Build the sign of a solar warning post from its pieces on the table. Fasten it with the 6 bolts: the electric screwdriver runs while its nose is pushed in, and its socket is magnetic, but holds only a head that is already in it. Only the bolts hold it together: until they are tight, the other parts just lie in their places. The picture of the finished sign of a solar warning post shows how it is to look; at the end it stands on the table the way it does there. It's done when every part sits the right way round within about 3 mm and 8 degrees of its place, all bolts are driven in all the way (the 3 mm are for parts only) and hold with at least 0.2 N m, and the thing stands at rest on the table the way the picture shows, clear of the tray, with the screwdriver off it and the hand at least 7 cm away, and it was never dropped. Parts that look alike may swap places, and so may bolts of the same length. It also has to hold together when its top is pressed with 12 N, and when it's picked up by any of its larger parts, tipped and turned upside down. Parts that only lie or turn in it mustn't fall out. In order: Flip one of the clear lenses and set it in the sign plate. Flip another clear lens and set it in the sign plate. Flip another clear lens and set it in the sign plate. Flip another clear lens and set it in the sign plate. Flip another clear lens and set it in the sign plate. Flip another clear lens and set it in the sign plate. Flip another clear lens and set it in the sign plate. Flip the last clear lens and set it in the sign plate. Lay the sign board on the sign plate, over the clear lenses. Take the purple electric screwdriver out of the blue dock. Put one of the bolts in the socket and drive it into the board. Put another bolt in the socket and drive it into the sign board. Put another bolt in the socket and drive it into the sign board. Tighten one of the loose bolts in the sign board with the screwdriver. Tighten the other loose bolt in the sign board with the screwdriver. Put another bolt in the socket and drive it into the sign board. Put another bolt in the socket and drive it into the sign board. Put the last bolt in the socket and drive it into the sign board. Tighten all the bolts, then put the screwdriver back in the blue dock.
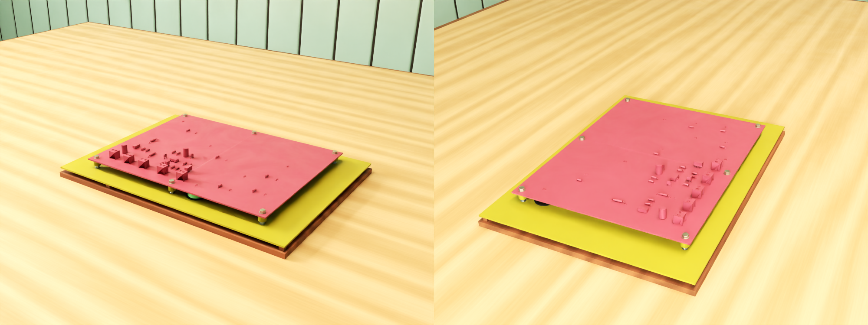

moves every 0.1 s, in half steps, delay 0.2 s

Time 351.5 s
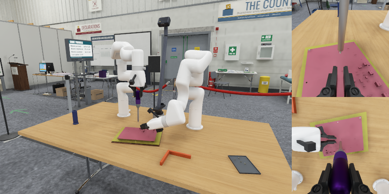C513 R487565534499600494406501535031e451497639 L494617527417536541544500590011e580504544

hold
hold
hold
hold
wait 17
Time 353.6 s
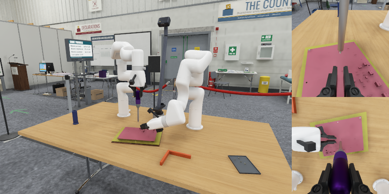C513 R487565534499600494406501535031e451497639 L494617527417536541544500590011e580504544

hold
hold
hold
hold
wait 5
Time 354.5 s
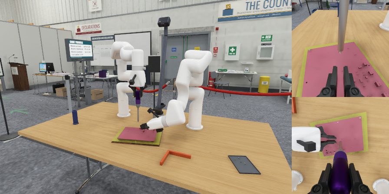C513 R487565534499600494406501535031e451497639 L494617527417536541544500590011e580504544

hold
hold
hold
hold
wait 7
